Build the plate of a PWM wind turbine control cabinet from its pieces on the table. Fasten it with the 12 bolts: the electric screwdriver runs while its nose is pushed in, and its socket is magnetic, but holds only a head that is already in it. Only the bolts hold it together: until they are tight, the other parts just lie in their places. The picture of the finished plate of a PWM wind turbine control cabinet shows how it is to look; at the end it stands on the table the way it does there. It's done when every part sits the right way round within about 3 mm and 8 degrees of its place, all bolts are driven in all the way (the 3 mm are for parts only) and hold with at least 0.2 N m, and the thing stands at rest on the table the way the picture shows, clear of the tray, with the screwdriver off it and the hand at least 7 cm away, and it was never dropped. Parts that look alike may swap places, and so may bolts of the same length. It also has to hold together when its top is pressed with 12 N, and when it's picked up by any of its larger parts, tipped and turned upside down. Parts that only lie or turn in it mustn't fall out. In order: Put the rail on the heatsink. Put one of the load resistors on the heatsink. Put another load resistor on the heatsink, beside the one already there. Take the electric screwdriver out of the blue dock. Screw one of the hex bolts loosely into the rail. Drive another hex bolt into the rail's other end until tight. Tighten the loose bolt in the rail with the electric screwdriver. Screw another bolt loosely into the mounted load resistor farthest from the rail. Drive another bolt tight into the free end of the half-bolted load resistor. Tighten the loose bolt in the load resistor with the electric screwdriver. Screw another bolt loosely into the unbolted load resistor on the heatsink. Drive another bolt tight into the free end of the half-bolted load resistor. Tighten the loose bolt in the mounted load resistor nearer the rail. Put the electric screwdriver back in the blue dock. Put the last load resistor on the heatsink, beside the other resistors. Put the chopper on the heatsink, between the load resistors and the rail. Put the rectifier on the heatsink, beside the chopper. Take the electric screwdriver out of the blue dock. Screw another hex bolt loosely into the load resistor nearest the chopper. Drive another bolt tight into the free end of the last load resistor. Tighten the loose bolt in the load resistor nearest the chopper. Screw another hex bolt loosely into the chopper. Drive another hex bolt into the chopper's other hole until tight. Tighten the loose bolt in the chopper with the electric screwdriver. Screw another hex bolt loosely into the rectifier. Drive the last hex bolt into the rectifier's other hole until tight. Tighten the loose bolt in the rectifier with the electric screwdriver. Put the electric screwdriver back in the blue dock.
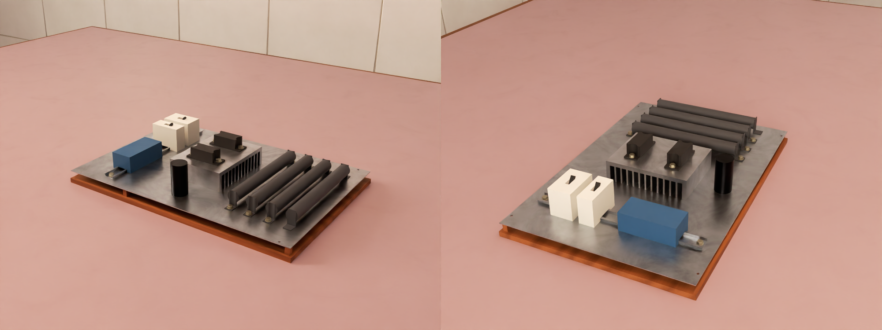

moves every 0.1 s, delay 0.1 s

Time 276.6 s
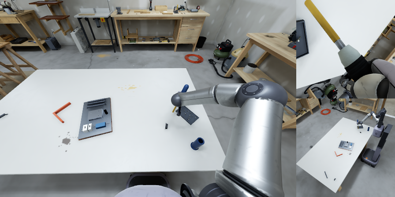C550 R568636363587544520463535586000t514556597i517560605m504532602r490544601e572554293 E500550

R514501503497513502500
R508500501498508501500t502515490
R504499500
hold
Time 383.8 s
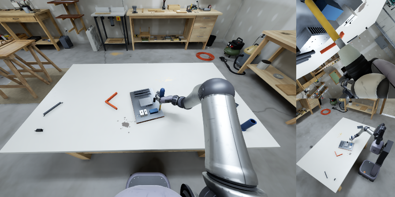C550 R521633371461508592410519460000t514556598i518560604m504532601r490544601e551559302 E500550

Rr500499500
R499500499r500496499
R499500499r500497499
R499500499r500501500
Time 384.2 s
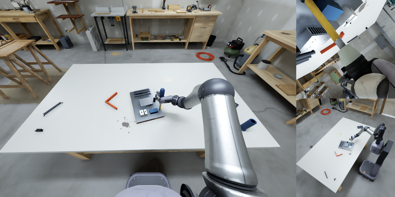C550 R521634371461508592410519460000t514556598i518560604m504532601r489545601e551559302 E500550

R499500499r500505501
Rr500503501
Rr500498500
Ri499492499r501496498
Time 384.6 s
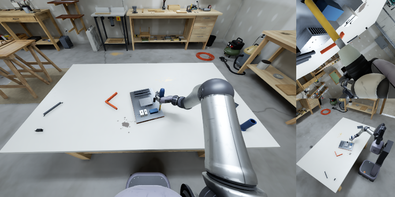C550 R521634371461508592410519460000t514556598i518560604m504532601r489548602e551560303 E500550

Rr500497499
Ri499492498r500501500
Rr500501501
Rr500502501
Rr500500501
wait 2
Rr500502500
Rr500503500
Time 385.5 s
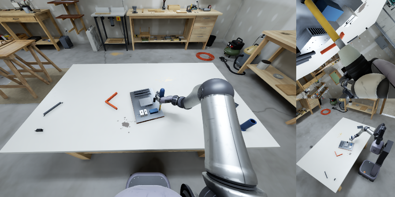C550 R521634371461509592410519460000t514556598i518560604m504532601r490546602e551560303 E500550

hold
Rr500497499
Rt502513492r500495498
hold
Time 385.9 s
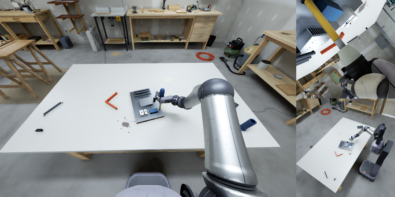C550 R521634371461509592410519460000t514556598i518560604m504532601r490547602e551560303 E500550

Rt502513491r500501500
hold
R499498500t502514491
Rt501512493r500497499
R499497500
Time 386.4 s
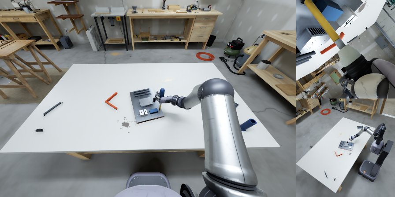C550 R521634371461509592410519460000t514556598i517560604m504532601r490546601e551560303 E500550

R500497499t502513492r500498499
R500497499t502515490r500502501
R500497499r500503502
R500497499t502514491r500502501
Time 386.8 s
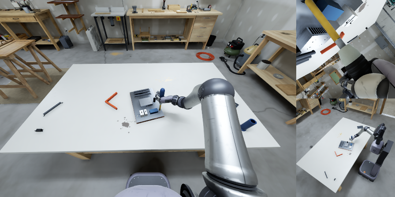C550 R521634371461508592410519460000t514556598i517560604m504532601r490546602e551559302 E500550

Rt502513492
R499498499
Rr500499499
Rt502514491r500498499
hold
hold
hold
Rr500501501
hold
hold
Rr500501500
hold
hold
Rr500498499
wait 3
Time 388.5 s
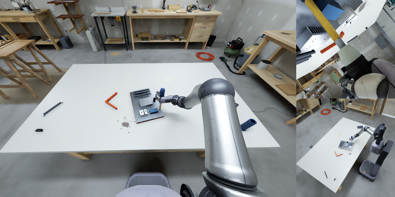C550 R521633371461508592410519460000t514556598i517560604m504532601r489545601e551559302 E500550

hold
Rr500501500
hold
R499499499
R498500499r500499500
R498501499
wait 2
Rr500501501
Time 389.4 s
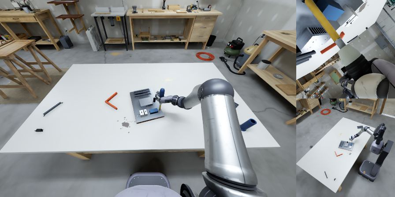C550 R521634371461508592410519460000t514556598i517560604m504532601r489545601e551560303 E500550

Rm500496498
hold
Rr500501500
hold
Ri499492499
Rr500498499
hold
hold
hold
R499499498r500501500
R499500498
hold
Rr501499500
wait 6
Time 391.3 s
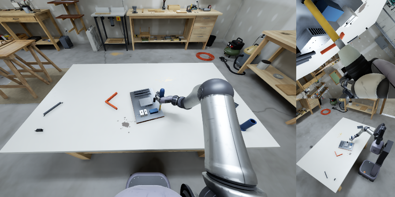C550 R521634371461508592410519460000t514556598i517560605m504532602r490545601e551560303 E500550

Ri500492498
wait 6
Rm501496497r499500500
hold
Rm501495497r500501500
R500499500m501495497r500501501
